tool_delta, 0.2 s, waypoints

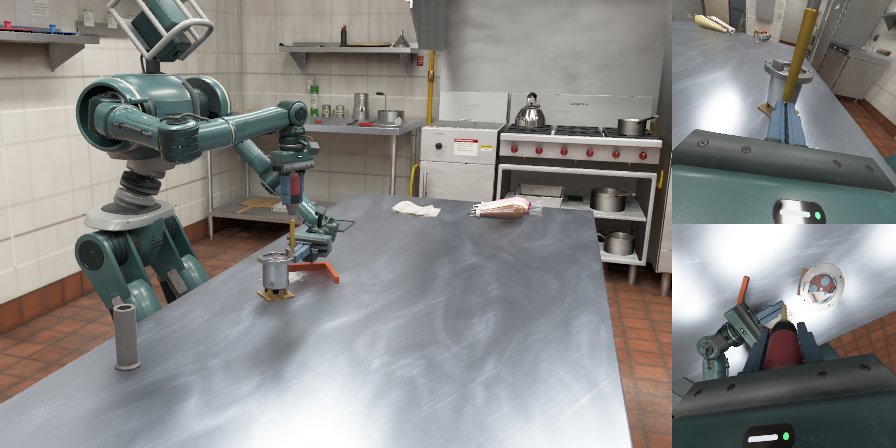R -102 329 1610, 1 100 -1, -61 -1 -79, 36. L -100 481 1619, -38 11 -92, -92 0 38, 2. Base. Camera 553, 0 24 97, 100 -1 0

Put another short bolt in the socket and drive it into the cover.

R499500500500500500464 L501500500500500500501
